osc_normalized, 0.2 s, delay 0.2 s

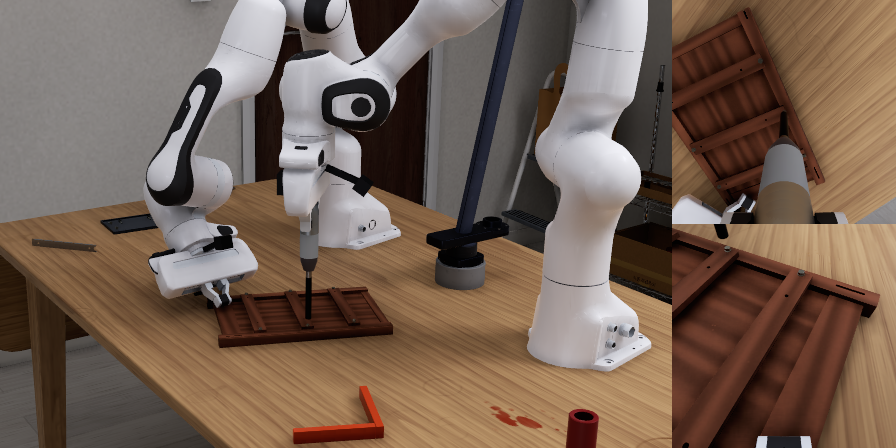R 487 -106 29, -6 77 -63, 100 9 1, 0. L 412 72 220, -1 1 -100, 71 71 0, 32. Camera 1359 1529 774, -54 -78 -31, -83 56 2

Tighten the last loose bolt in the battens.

[-0.020, 0.039, 0.045, -0.032, -0.009, -0.001, 1.00, -0.002, 0.000, 0.024, 0.000, 0.000, 0.000, 0.99]
